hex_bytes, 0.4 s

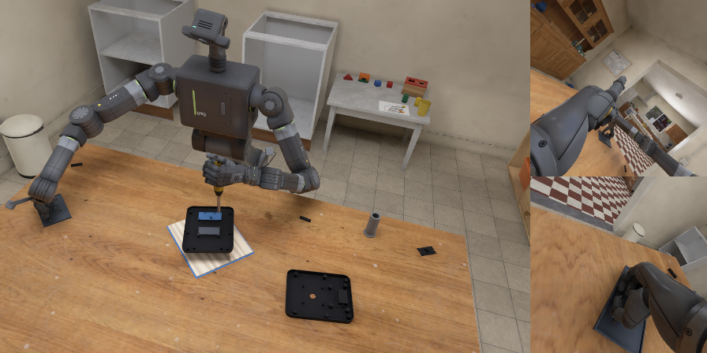R -746 1128 1044, 0 100 0, -65 0 76, 4, tips 17 33 106, 18 60 107, 6 44 74, -10 40 66, -21 39 60. L -137 782 998, -85 -12 52, 49 19 85, 0, tips 66 -95 79, 22 -43 78, 5 -39 76, -11 -39 75, -29 -46 75. Base. Camera 1126, 5 65 76, 100 -7 0

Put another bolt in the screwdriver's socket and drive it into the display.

8048027DD800800800FFF80D84B7DB8117BE7E88018007D88007FF7DA80A8007D87FC7F8801800800800FFF800800800800800800800800800800800800800800800800800800
